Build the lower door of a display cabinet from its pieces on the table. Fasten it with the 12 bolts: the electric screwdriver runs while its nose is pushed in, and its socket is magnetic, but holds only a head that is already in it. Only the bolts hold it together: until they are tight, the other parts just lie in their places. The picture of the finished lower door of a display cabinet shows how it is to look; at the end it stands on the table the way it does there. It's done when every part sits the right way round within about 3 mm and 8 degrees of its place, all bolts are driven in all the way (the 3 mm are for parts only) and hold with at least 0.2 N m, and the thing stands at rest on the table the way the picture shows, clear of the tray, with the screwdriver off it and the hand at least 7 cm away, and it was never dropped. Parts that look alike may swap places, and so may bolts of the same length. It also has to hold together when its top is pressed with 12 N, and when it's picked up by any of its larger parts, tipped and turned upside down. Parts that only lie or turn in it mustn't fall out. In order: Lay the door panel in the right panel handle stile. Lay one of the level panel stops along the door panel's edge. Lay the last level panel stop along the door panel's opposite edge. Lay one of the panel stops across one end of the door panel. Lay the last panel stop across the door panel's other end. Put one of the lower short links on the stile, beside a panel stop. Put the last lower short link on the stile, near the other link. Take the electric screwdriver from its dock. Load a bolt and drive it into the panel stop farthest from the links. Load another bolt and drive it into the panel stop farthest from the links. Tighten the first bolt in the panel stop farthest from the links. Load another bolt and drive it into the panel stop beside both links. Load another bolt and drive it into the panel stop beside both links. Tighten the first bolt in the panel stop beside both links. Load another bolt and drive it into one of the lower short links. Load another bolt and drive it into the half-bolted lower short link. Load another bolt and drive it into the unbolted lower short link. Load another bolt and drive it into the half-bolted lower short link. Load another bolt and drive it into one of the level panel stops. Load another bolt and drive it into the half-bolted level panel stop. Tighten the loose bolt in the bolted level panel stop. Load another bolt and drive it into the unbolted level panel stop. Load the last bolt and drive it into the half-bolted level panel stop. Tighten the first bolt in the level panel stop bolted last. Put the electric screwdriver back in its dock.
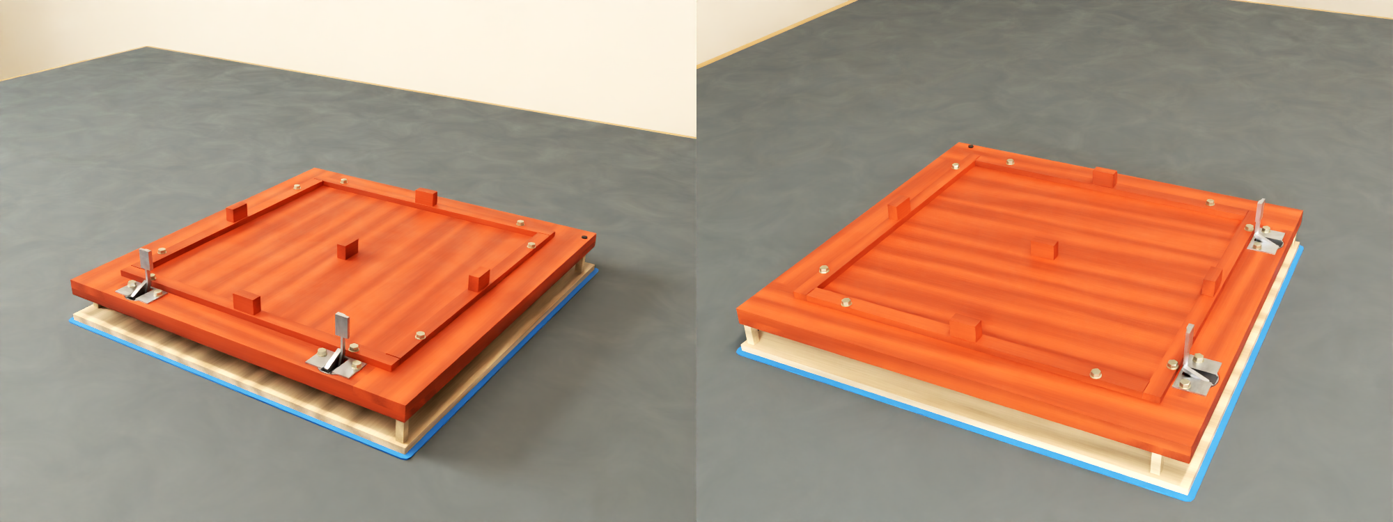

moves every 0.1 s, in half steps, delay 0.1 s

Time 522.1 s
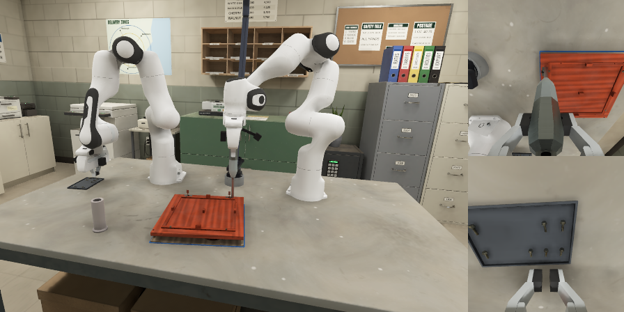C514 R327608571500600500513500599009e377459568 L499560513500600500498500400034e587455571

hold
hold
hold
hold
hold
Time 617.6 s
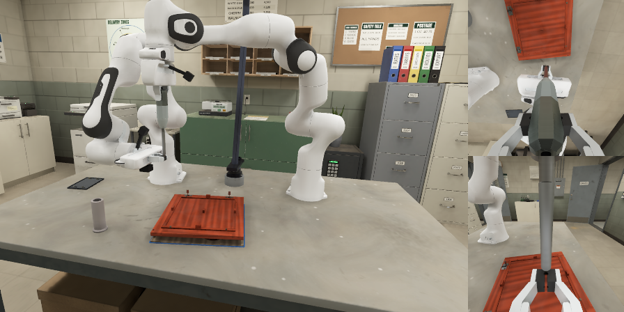C514 R440557478598500480480500402003e401457554 L439506478500600500483500401034e551465518

L500500500500536500500
L498498500500466502500
L498498500500414502500
L498498500500396500500
L500496500500398500500
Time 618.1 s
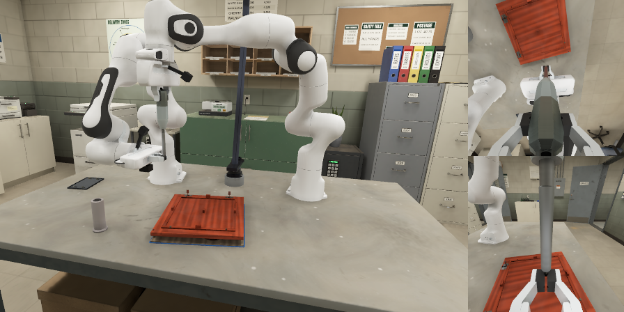C514 R440557478598500480480500402003e401457554 L439507478500600500482500402034e551465518

L500496500500408500500
L500498500500456500500
R500500500 L500498500500524500500
L500498500500562500500
L500498500500566500500
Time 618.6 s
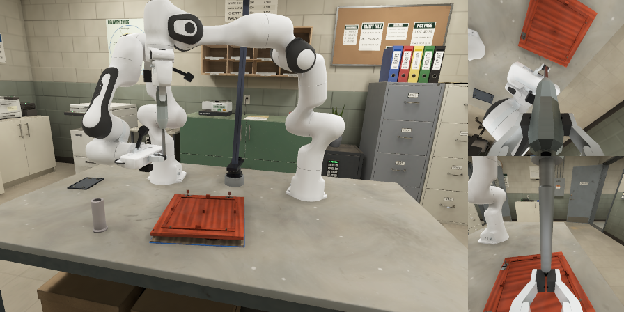C514 R440556478598500480480500402002e401457554 L439507478500600500532500405034e551465520

L500498500500546500500
L500498500500520500500
hold
hold
hold
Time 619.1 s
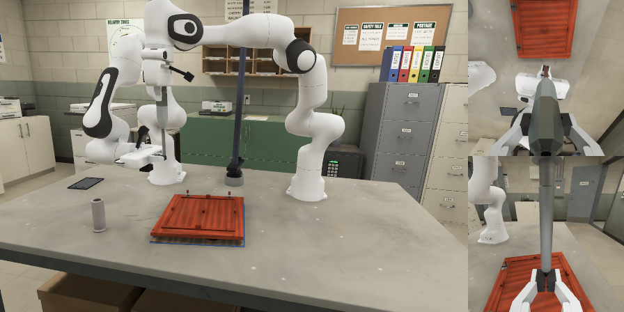C514 R440556478598500480480500402002e401457554 L439507478500600500498500400034e551465519

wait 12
L500498500500502502500
hold
hold
L500498500
hold
hold
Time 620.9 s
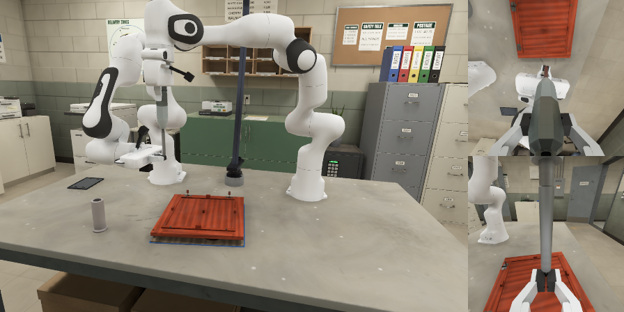C514 R440556478598500480480500402002e401457554 L439507478500600500498500400034e551465519

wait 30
R500500500500500500515
R500500500500500500508
hold
hold
hold
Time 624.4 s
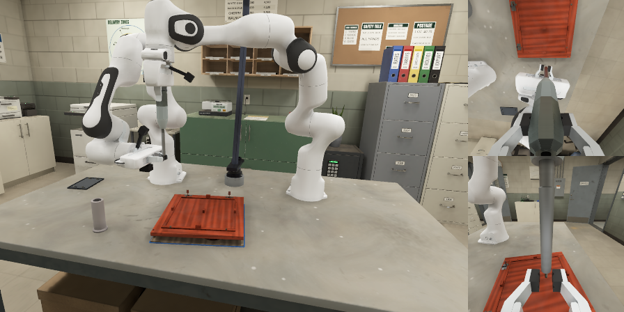C514 R440556478598500480480500402010e401457554 L439507478499600500498500400034e551465519

R496502500
R488504503
R473508509496500504500 L500496500
R459514514493500509513 L500494502
R442520524487498515500 L503494510
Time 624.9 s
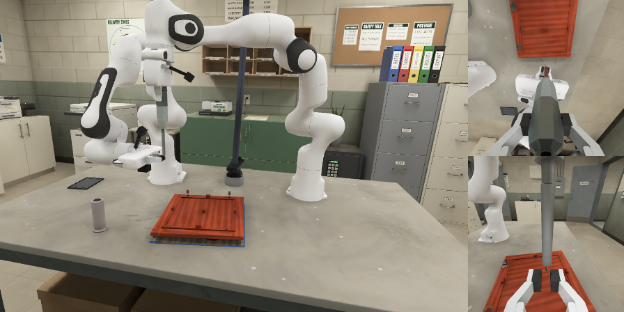C514 R437557479598501480480498402010e400457554 L439507478499600500498500400034e551464519

R429526531482498524500 L506498521
R418530540477496532500 L510510541
R414534545474494537500 L514524557
R410534547474490539500 L517544569
R412534547474488541500 L521560574
